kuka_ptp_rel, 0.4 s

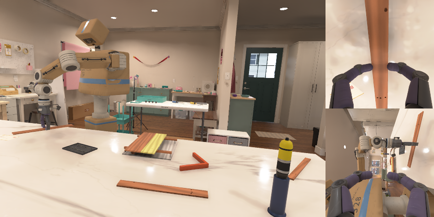R joints 67 65 -102 105 8 50 -119, 344 -148 266, 0 100 0, -1 0 -100, 30, tips 0 -23 130, 0 23 130. L joints 90 1 -119 74 -62 6 76, 410 100 50, 0 0 -100, -1 100 0, 29, tips 0 24 130, 0 -22 130. Torso joints 512. Base. Camera 740 1362 378, -71 -68 -16, -70 72 4

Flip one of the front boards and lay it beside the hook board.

R: GRIP(30.4)
L: PTP_REL {A1 3.67, A2 0.39, A3 -1.34, A4 3.60, A5 0.79, A6 2.14, A7 -11.81}
L: GRIP(14.3)
